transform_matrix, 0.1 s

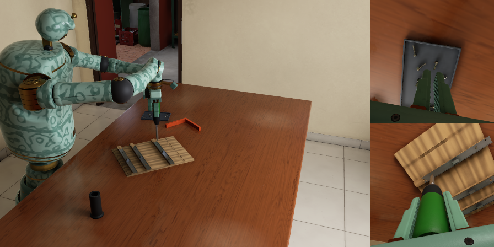R 532 -18 185, 1 0 -100, 1 -100 0, 34. L 509 333 48, 0 -1 -100, 31 95 -1, 7. Base. Camera 504 -1623 937, 9 89 -45, 100 -10 1
right matrix: 1.000 0.006 0.013 0.532 0.006 -1.000 0.005 -0.018 0.013 -0.005 -1.000 0.185; gripper: 0.034
left matrix: -0.952 0.306 0.000 0.509 0.306 0.952 -0.009 0.333 -0.003 -0.008 -1.000 0.048; gripper: 0.007
base: 0.000 0.000 0.000

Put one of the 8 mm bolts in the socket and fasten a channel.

right matrix: 1.000 0.006 0.012 0.531 0.006 -1.000 0.003 -0.017 0.012 -0.003 -1.000 0.186; gripper: 0.000
left matrix: -0.951 0.310 0.004 0.508 0.310 0.951 -0.004 0.332 -0.005 -0.002 -1.000 0.041; gripper: 0.009
